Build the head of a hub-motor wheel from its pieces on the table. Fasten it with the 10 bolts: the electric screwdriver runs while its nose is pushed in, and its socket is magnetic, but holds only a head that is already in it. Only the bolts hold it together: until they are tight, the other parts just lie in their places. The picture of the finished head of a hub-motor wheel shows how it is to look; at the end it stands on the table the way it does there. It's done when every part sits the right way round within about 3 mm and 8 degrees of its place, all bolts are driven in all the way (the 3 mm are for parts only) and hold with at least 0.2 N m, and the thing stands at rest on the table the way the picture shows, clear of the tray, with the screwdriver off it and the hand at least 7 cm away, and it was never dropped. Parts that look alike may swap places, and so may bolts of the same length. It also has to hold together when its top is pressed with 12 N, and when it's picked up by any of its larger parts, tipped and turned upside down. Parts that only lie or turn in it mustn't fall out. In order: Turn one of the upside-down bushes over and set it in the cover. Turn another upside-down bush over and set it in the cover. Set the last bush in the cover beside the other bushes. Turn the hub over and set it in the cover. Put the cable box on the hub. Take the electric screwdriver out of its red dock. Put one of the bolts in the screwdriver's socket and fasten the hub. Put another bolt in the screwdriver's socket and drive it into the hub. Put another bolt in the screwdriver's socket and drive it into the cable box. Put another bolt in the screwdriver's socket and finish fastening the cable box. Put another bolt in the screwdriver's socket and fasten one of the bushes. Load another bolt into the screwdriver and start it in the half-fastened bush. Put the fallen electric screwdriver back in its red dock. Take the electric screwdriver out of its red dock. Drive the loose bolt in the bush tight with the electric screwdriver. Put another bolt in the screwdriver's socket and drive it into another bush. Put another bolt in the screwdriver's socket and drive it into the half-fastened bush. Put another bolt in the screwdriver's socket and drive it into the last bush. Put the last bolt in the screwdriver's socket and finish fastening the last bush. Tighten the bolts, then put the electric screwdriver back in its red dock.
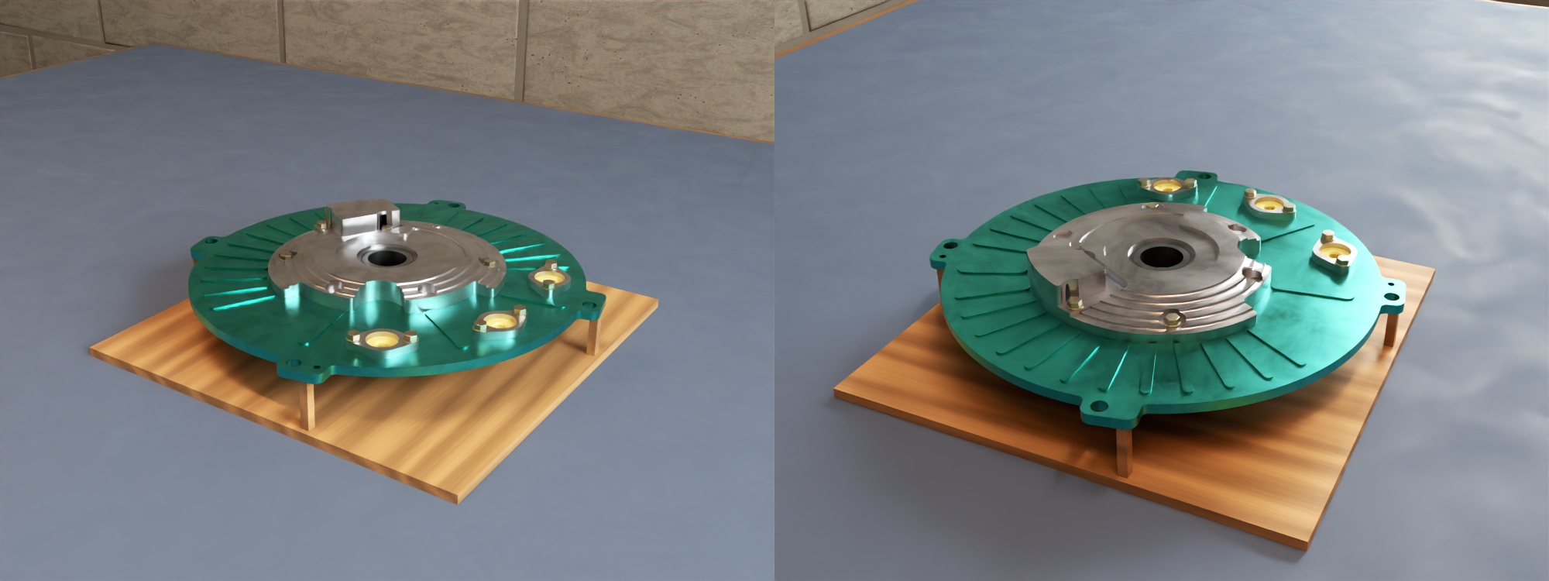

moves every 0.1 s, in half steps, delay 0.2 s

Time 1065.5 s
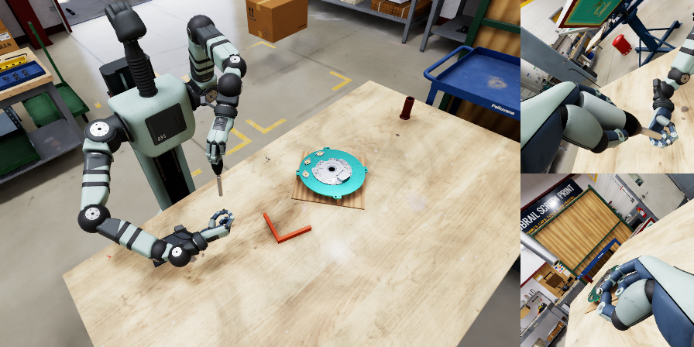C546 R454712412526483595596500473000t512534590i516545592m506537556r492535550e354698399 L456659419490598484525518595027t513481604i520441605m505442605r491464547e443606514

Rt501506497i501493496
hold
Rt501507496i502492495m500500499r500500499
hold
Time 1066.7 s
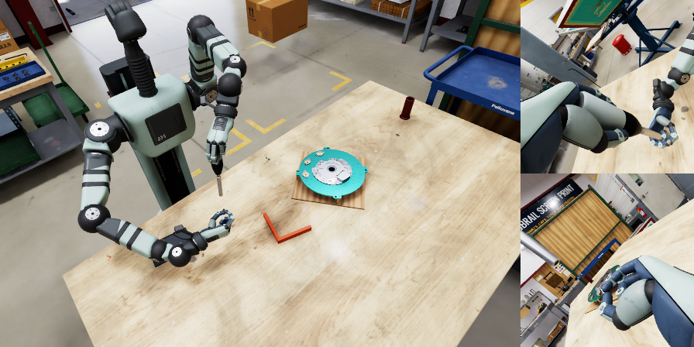C546 R454712412526483595596500473000t510535590i516545592m506537555r492535549e354698399 L456659419490598484525518595027t513481604i520441605m505442605r491464547e443606514

Rt502506497i501494496 L497512503497510497500
Ri502493496 L496518501496514494500
Rt501507496i502492495m500500499r500500499 L494524500496518492500
L492528499497520491500
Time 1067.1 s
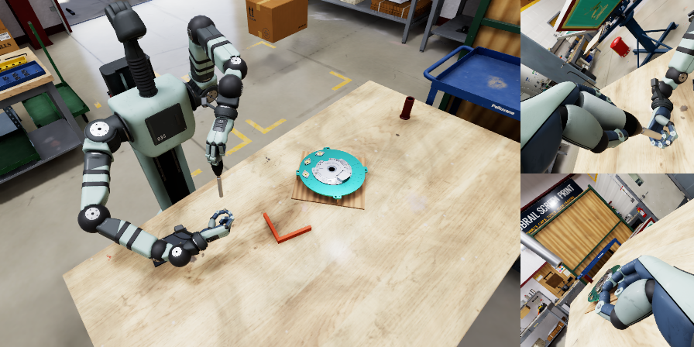C546 R454712412526483595596500473000t513534591i516545592m506536557r492535551e354698399 L455660419491598483529519594027t513481604i520441605m505442605r491464547e443606513

Rt501508496 L491526501494520492500
Rt502506497i498496497m500501499r500500499 L493520502496516494500
Rt502504498i497498498m500501500 L495514503497512495500
Rm500500501r500500501 L497508501497508495500
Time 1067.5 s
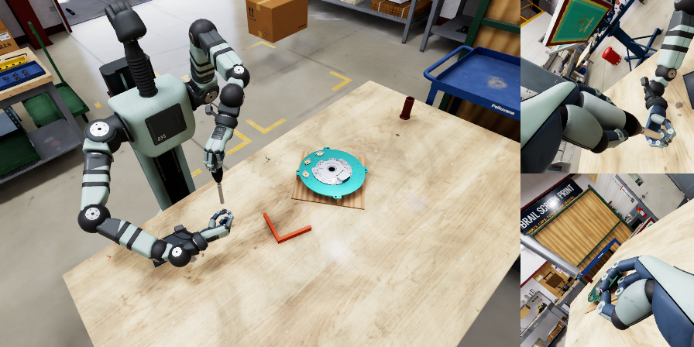C546 R454712412526483595596500473000t511535590i519543591m506537556r492535550e354698399 L454667418495598481543520588027t513481604i520441605m505442605r491464547e444608510

Rt503503499i500496498
Ri501495497m500500502
Rt503504498
Ri501494496
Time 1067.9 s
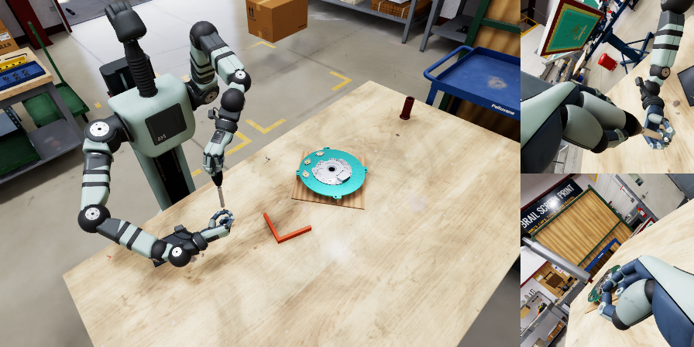C546 R454712412526483595596500473000t510535590i516545592m506537557r492535550e354698399 L454669417497598480549519585027t513481604i520441605m505442605r491464547e445609508

Rt503505497i501493496m500500499
Rt503506497r500500499
Rt503507496i501492495m500500498
hold
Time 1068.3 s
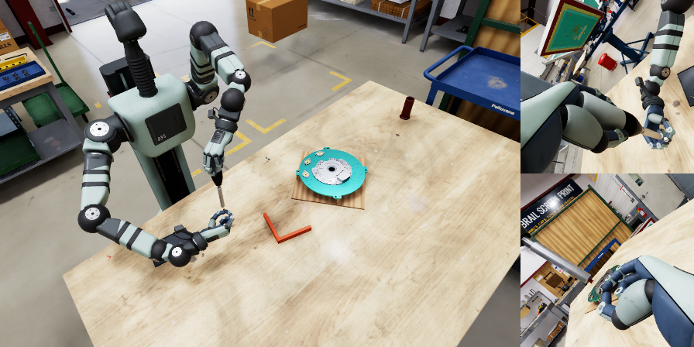C546 R454712412526483595596500473000t511535590i516545592m506537557r492535551e354698399 L454669417497598480549519585027t513481604i520441605m505442605r491464547e445609508

Rt503508496i502491494r500500499
Rm500500499
Rt503504498i501495497
Rm500500501r500500501
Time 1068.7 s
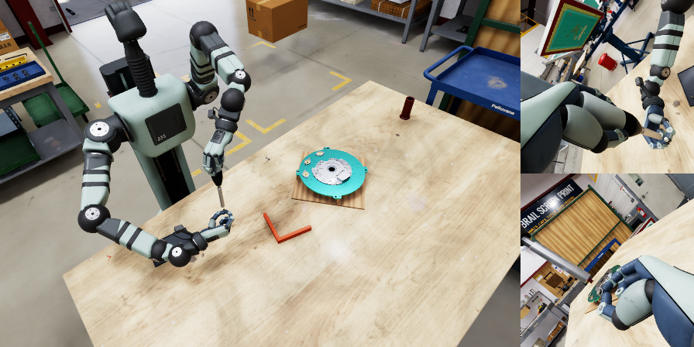C546 R454712412526483595596500473000t510535590i516544592m506537556r492535550e354698399 L454669417497598480549519585027t513481604i520441605m505442605r491464547e445609508

hold
Rm500500502r500500502
hold
hold
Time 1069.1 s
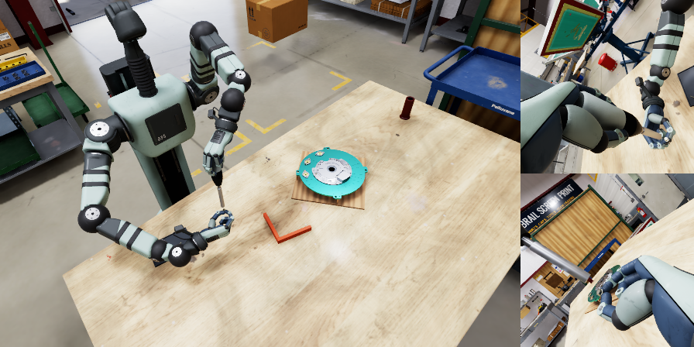C546 R454712412526483595596500473000t510535590i516544592m506537557r492535551e354698399 L454669417497598480549519585027t513481604i520441605m505442605r491464547e445609508

hold
hold
hold
Rr500499500
Rm500500501
hold
hold
hold
hold
hold
hold
hold
hold
hold
hold
hold
hold
Lt503471489
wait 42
R498498499 Li497517495
R497500495
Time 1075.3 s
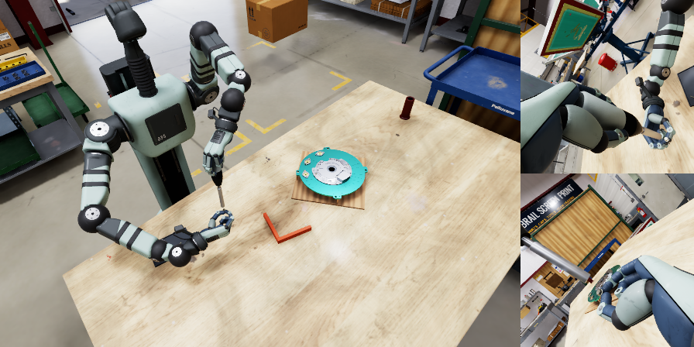C546 R454712412526483595596500473000t510534590i516544592m506537558r492534551e354698399 L454669417497598480549519585027t513481604i520441605m505442605r491464547e445609508

R494502487498500499500
R489502482494500500500
R482502477487500500500 Li498516495
R475506475481500500500
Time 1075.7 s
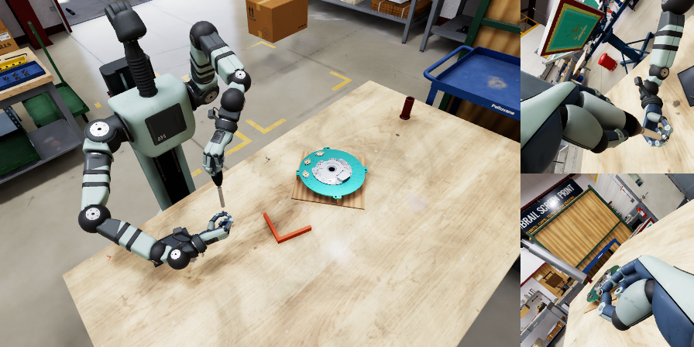C546 R453713409526485595596499473000t510534590i516544592m506537558r492534551e354698399 L454669417497598480549519585027t513481604i519441605m505442605r491464547e445609508

R468508477476500503500
R463504484472500503500
R459502489468500502500
R458504493466498501500
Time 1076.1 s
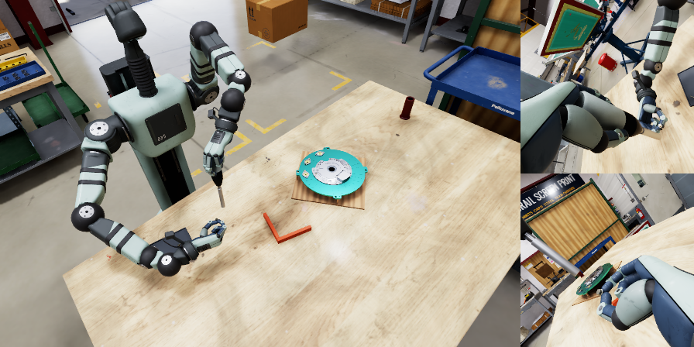C546 R447715404526502596596496474000t510534590i516544592m506537558r492534551e350691397 L454669417497598480549519585027t513481604i519441605m505442605r491464547e445608508

R459504495465498503500
R461504496465498503500t503505498
R463506496465498503500t503506497m500500499
R461510496465496503500i502493496r500501499
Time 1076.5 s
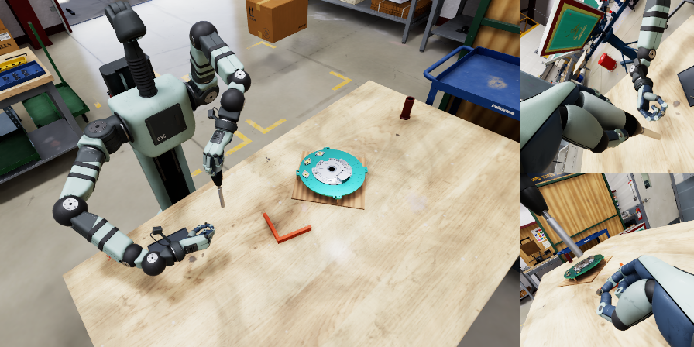C546 R439717402526525593597492476000t510534590i516544592m506537558r492534551e344682396 L454669417497598480549519585027t513481604i519441605m505442605r491464547e445609508

R461510498465496503500t503507497i502493495m500500498
R462508500465496503500i500494496r500501499 Lt502471489
R462506500465496503500t504504498i497498499e475460506
R462506500463496503500t504504498m500500501
